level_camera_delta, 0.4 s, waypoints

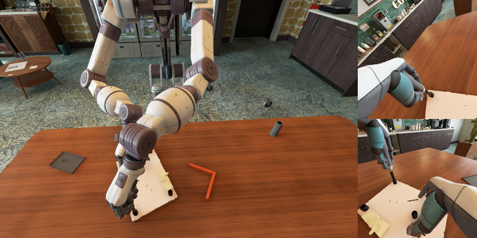R -211 679 409, 42 86 -30, -73 13 -67, 61, tips 22 2 153, 22 113 155, 9 54 92. L -180 591 216, 8 100 1, 46 -4 89, 16, tips 23 -38 153, 34 -81 154, 8 -69 152. Base. Camera 1487, -1 68 73, 100 2 0

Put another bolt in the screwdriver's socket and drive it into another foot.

R500500500500500500500t500500500i500500500m500500500 L499504499501500500485t505469489i496521492m500506498 B500500500
